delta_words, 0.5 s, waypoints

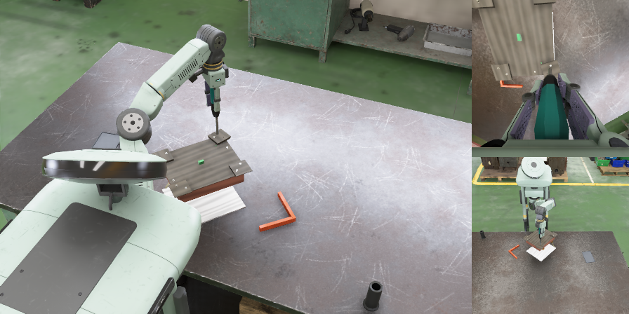R -84 1104 1423, 0 100 0, -38 1 93, 27. Base. Camera 1448, -1 69 73, 100 1 0

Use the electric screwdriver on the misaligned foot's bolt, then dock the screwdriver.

R left 8 down 7 near 4 tipaway 0 close 27
